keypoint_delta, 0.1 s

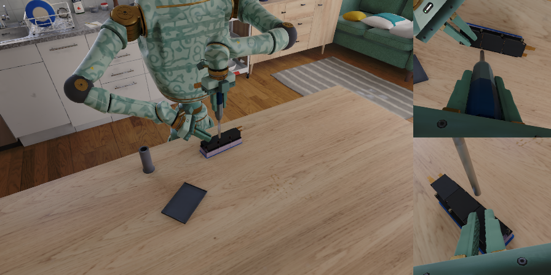R -30 679 842, 82 57 -6, -7 0 -100, 10. L 18 530 837, -1 100 1, 86 0 51, 29. Base. Camera 1517, -3 63 78, 100 5 0

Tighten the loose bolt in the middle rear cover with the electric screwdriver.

R500500500 L500500500475499485525499515 B500500500
